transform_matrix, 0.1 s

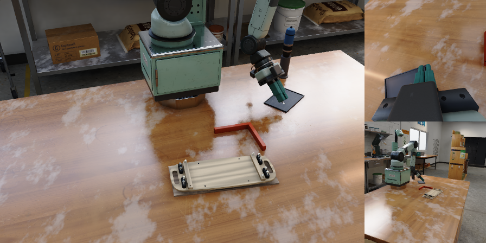R 197 329 809, 68 28 -68, 39 -92 0, 6. Camera 1178 -361 1541, -77 24 -59, 30 95 0
matrix: 0.627 0.386 0.676 0.197 0.266 -0.922 0.280 0.329 0.732 0.004 -0.682 0.809; gripper: 0.006

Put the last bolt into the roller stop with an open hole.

matrix: 0.692 0.399 0.602 0.228 0.307 -0.917 0.255 0.304 0.654 0.008 -0.757 0.828; gripper: 0.011
